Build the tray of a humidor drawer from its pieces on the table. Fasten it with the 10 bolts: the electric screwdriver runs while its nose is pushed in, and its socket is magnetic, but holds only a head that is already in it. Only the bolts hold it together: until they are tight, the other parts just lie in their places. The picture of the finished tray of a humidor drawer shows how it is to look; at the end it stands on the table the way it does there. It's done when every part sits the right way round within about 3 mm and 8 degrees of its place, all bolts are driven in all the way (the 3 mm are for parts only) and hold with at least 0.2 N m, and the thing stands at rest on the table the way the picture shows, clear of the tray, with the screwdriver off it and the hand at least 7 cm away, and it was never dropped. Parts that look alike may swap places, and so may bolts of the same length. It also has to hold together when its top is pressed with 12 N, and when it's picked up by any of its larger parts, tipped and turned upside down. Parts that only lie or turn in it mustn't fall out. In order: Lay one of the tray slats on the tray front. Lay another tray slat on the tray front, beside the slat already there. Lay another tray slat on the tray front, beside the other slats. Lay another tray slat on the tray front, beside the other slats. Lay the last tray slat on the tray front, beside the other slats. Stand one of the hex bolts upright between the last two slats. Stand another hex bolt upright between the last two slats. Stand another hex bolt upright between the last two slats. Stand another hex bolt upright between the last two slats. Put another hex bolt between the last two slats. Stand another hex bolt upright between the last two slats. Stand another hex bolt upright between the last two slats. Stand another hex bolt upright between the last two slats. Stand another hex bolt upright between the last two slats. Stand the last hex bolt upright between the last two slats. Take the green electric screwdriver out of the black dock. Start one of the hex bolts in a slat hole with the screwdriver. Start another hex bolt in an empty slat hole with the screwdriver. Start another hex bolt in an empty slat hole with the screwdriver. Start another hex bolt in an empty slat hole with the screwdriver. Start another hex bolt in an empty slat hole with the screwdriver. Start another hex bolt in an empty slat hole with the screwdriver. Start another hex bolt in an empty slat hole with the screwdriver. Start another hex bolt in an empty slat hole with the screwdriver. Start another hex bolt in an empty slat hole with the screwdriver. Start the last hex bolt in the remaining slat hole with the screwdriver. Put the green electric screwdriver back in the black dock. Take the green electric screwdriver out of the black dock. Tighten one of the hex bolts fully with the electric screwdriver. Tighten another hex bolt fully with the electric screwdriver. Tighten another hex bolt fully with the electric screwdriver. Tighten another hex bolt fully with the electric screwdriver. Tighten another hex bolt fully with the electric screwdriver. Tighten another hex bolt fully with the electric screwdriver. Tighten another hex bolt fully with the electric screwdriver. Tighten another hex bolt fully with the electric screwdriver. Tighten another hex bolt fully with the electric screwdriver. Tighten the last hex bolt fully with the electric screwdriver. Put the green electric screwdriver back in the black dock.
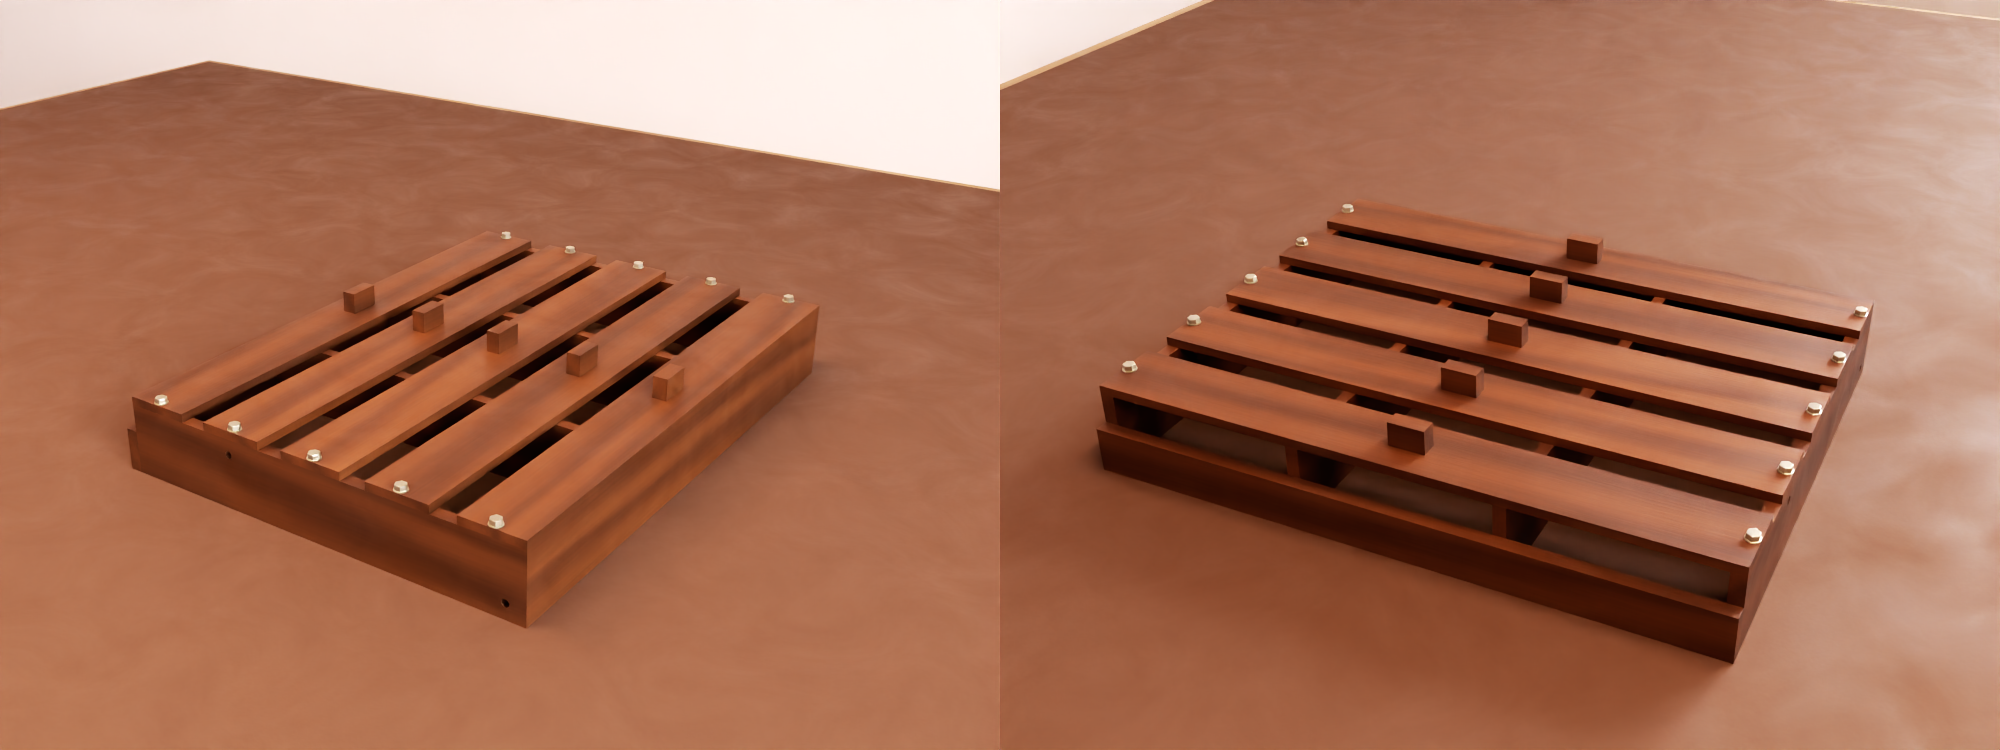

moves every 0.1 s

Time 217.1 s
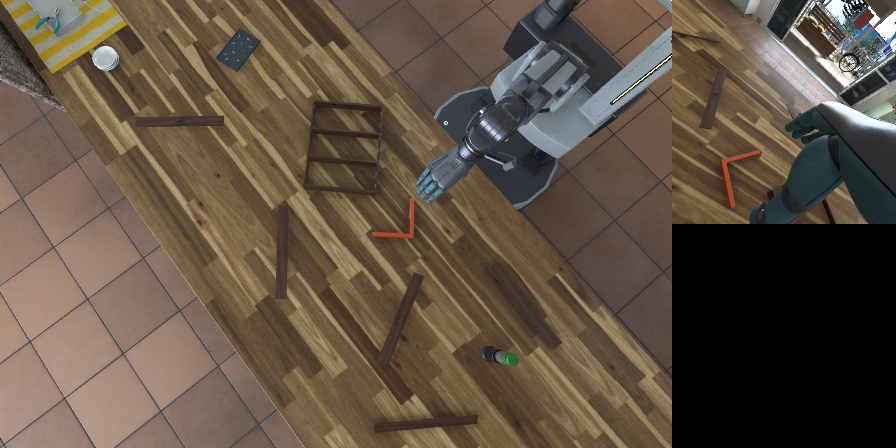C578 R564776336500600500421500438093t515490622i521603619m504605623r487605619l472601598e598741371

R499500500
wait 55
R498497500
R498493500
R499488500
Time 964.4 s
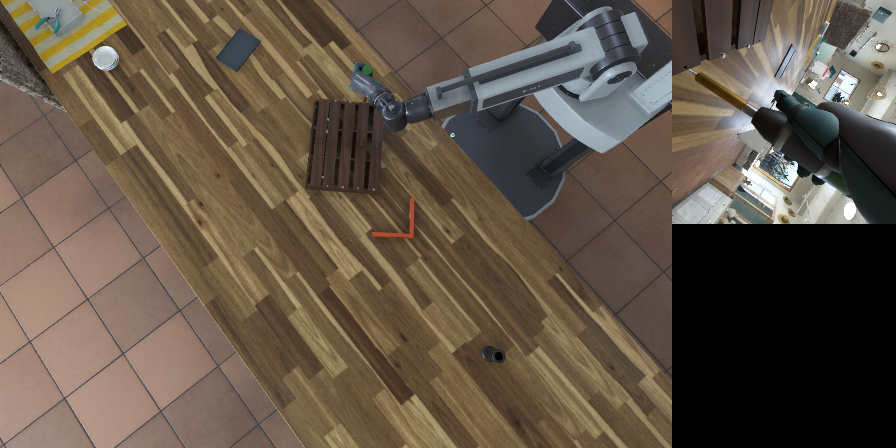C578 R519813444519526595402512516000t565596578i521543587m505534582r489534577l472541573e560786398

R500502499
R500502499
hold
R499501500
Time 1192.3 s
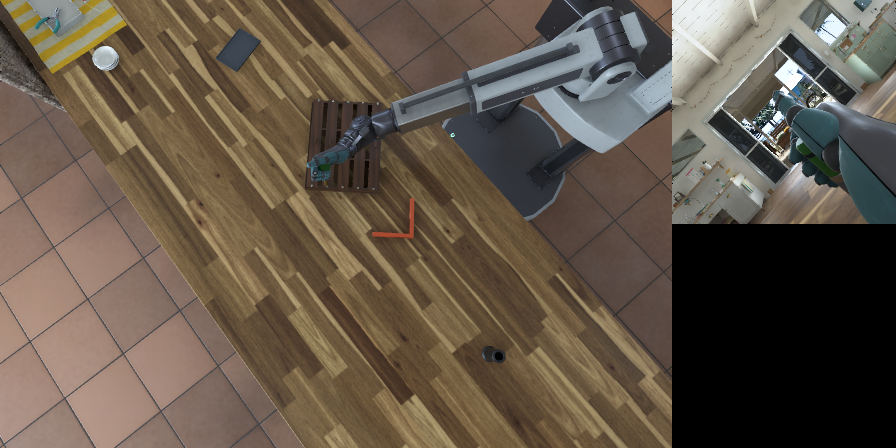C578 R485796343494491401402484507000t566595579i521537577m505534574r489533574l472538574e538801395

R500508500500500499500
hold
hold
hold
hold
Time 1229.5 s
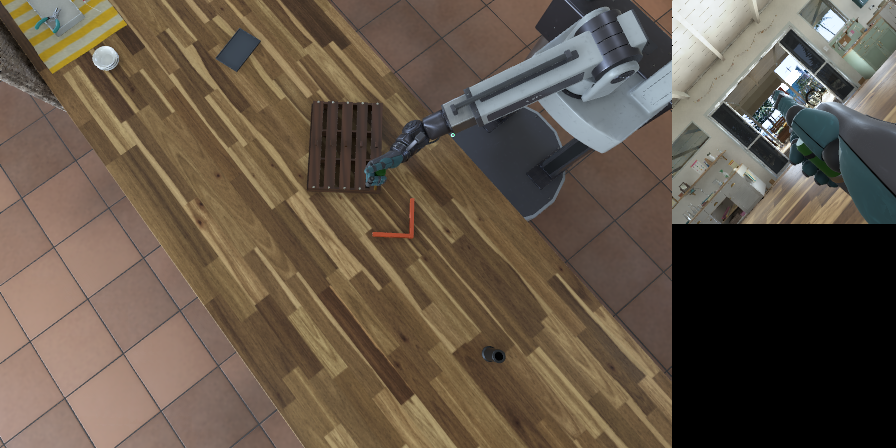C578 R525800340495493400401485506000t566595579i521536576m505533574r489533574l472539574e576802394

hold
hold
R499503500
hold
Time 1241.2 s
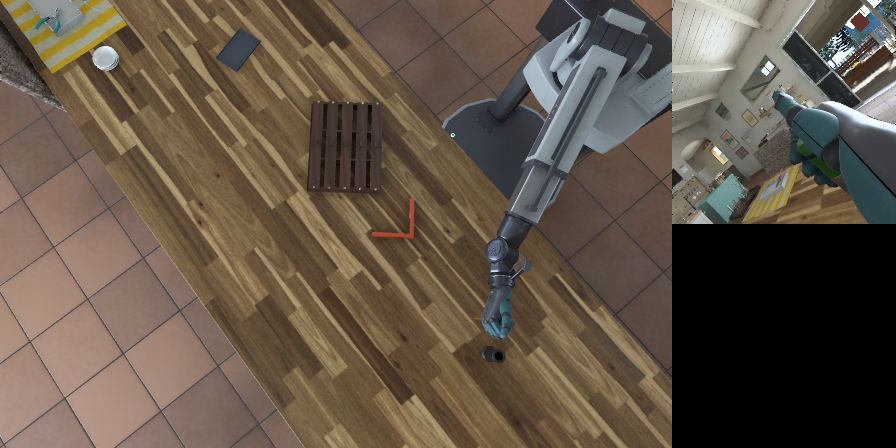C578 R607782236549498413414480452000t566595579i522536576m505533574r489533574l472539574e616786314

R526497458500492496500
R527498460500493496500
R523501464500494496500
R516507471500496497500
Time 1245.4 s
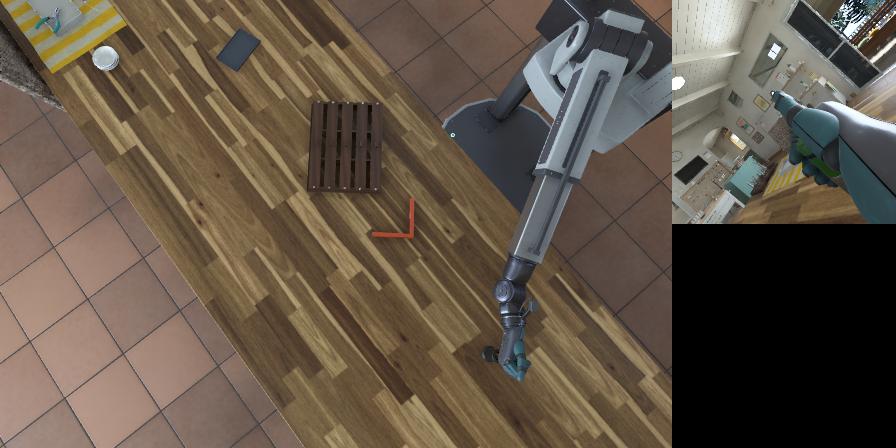C578 R621799214559492420419486442000t566595579i522536576m505533574r489533574l472539574e622802292

R500523501
R499517500
R499512500
R499505500
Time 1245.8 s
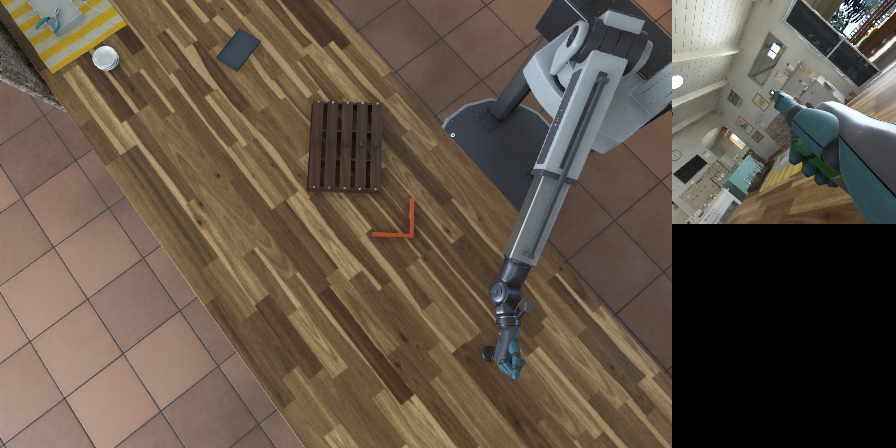C578 R622807214559492420420486442000t566595579i522536576m505533574r489533574l472539574e622810292

R499500500501500501500
hold
hold
hold
hold
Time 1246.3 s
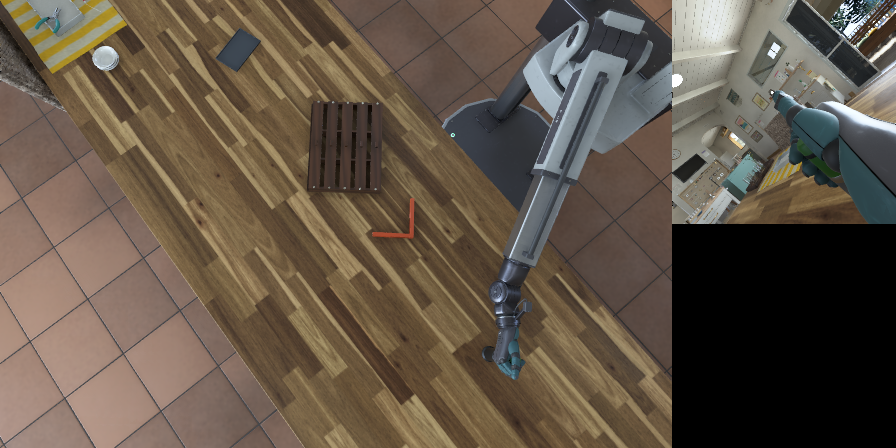C578 R621807214559493420420486442000t566595579i522536576m505533574r489533574l472539574e622810292

R499502501
R499504501
R499505500
R499499500
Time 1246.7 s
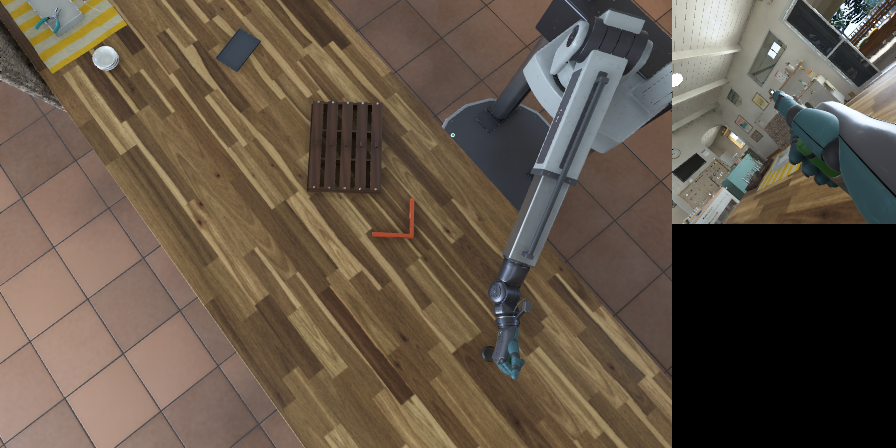C578 R622808214559494420420486442000t566595579i522536576m505533574r489533574l472539574e622810291

hold
hold
hold
hold
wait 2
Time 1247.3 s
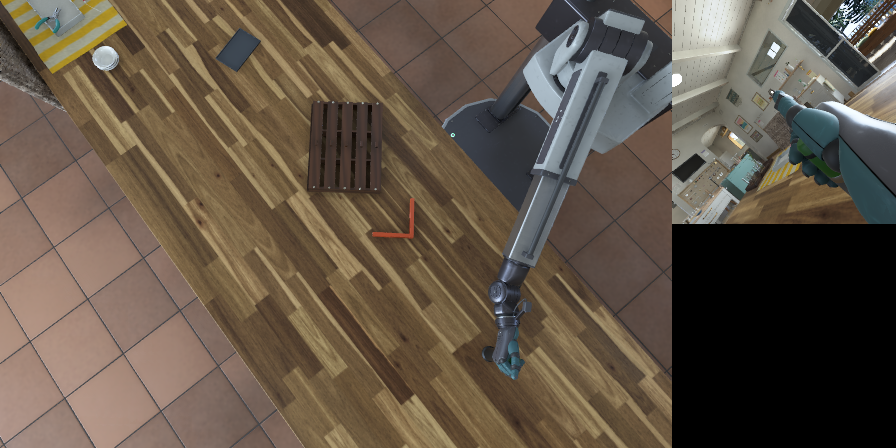C578 R621808214559493420420486442000t566595579i522536576m505533574r489533574l472539574e622810292

R499499500500499499500i500500494m500501493r500500495l500499498
Ri500506510m500507512r500506511l500506508
R499500501500500500500i500526526m500533536r499531532l497522518
Ri501544531m500556540r497549535l493533520
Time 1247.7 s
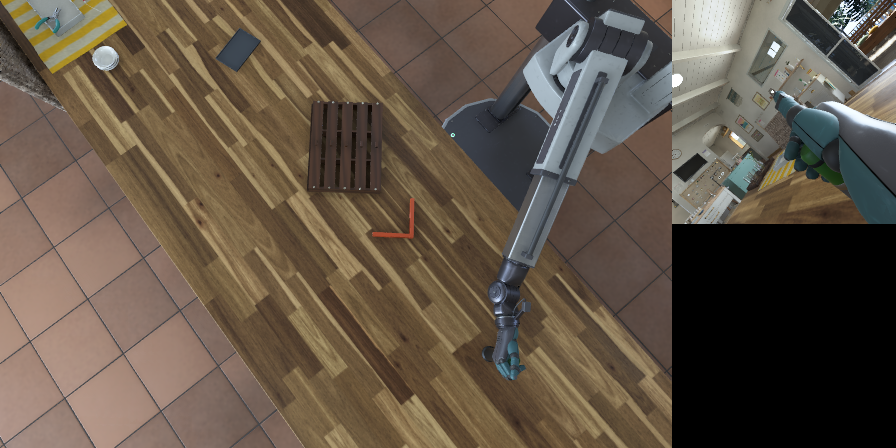C578 R621808214559492420420486442000t564596580i521551595m505551600r489549597l469551588e622810292

Ri502543521r497544523l496529513
Ri502528509r498526507
Ri501513502m500511501r499511501l500508500
R499499500r500504500
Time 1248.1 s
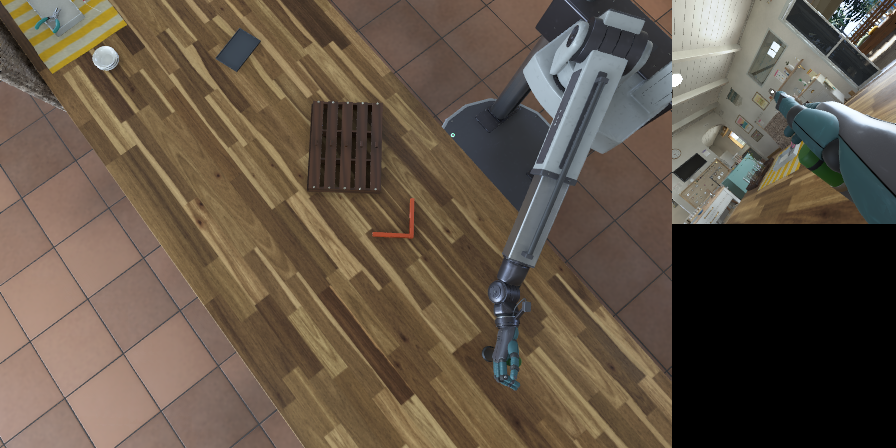C578 R621808214559493420420486442000t564596580i523587610m505591616r486586611l467575596e622810292

Rl500502500
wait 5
R499500501
R495500504
R489500507
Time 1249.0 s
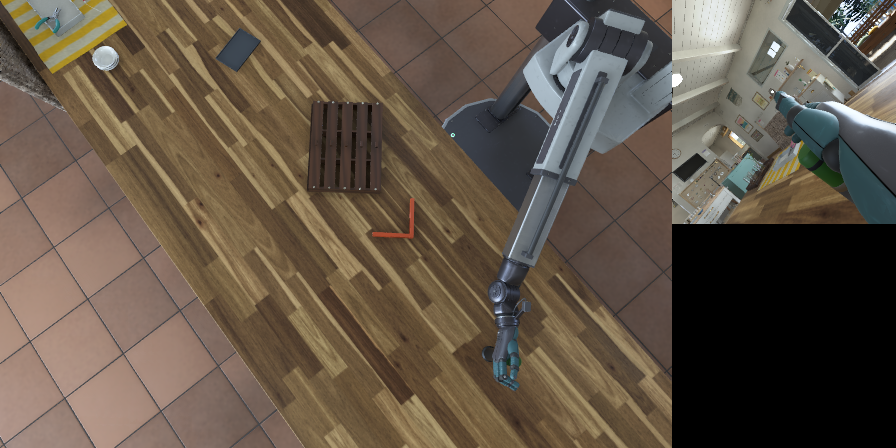C578 R621808214559493420420486442000t564596580i523588610m505592616r486587611l467577596e621810292

R480500512
R472500516
R469498517
R470496517
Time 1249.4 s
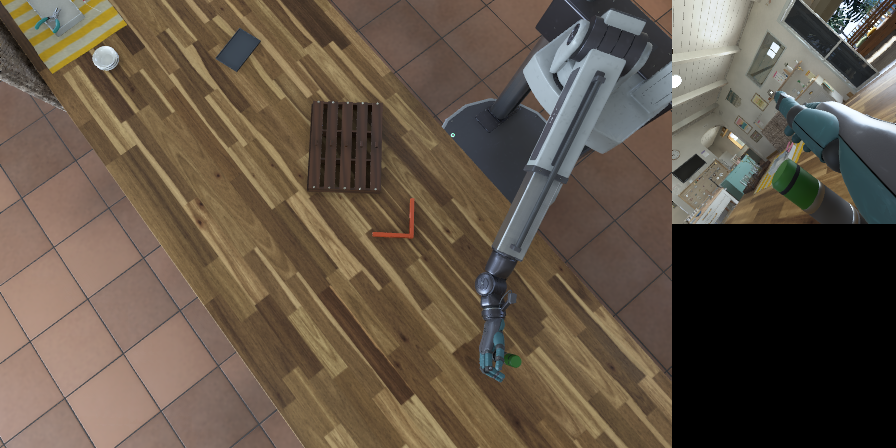C578 R611808220559493420420486442000t564596580i523588610m505593616r486587611l467577596e613810297

R473491518
R477485519
R479481519
R481480517
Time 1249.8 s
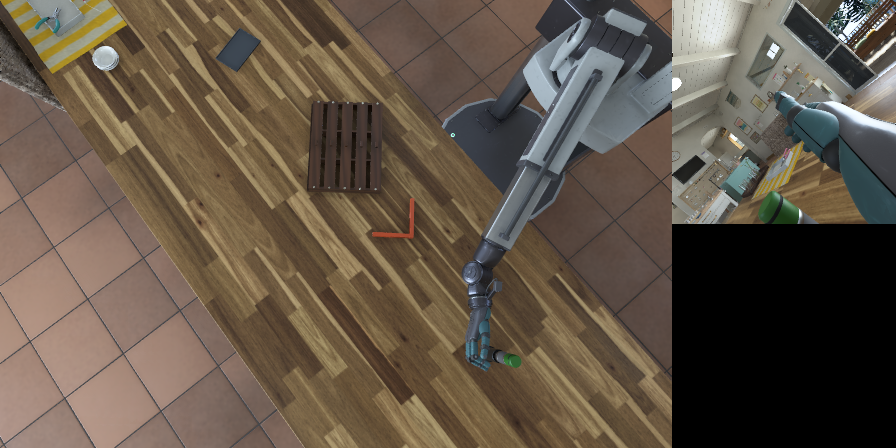C578 R601802228559493420420486442000t564596580i523588610m505593616r486587611l467577596e604805304

R484484514
R489489510
R494494505
hold
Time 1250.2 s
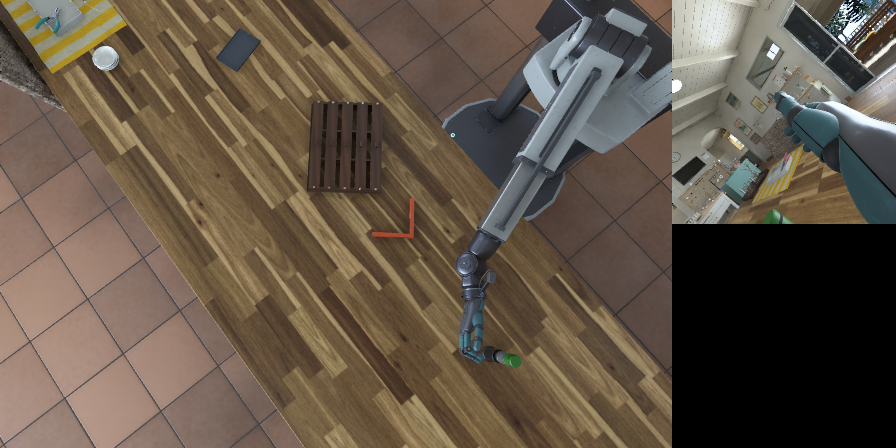C578 R596797232559493420420486442000t564596580i523588610m505593616r486587611l467577596e601801308

hold
hold
hold
hold
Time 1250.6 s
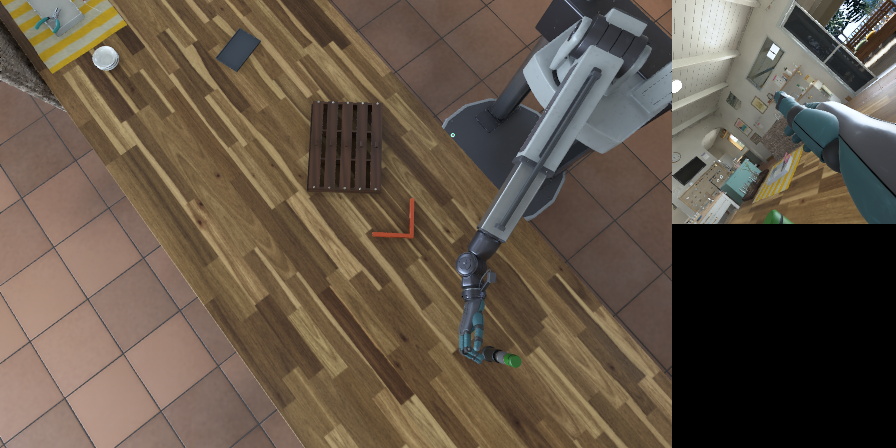C578 R596797232559493420420486442000t564596580i523588610m505593616r486587611l467577596e601801308

hold
hold
hold
hold
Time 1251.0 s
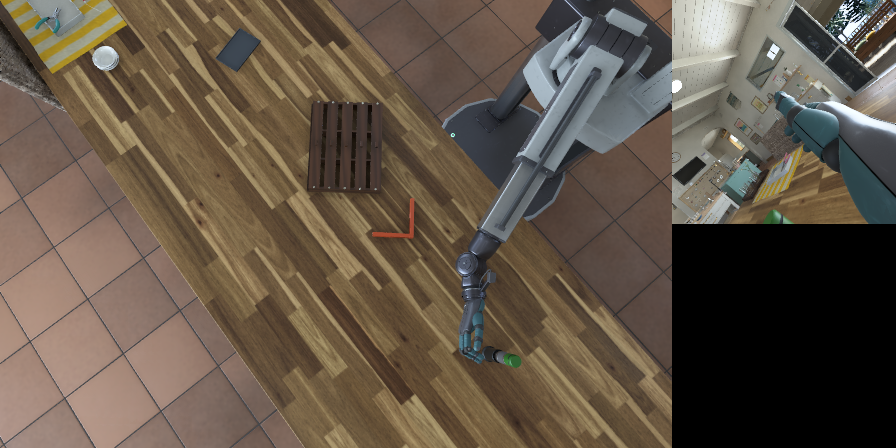C578 R596797232559493420420486442000t564596580i523588610m505593616r486587611l467577596e601801308

done
